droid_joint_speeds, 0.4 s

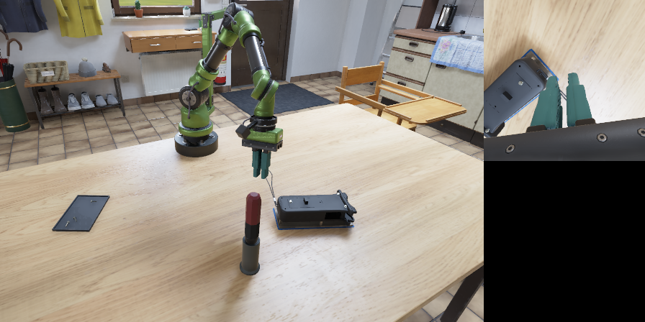R joints 1 30 -52 101 7 61 -157, 324 -307 137, 6 -17 -98, -98 17 -8, 12. Camera 453 -982 584, -22 83 -52, 96 28 3

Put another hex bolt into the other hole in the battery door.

[0.17, -0.42, -0.26, 0.21, -0.22, 0.42, 0.03, 0.87]
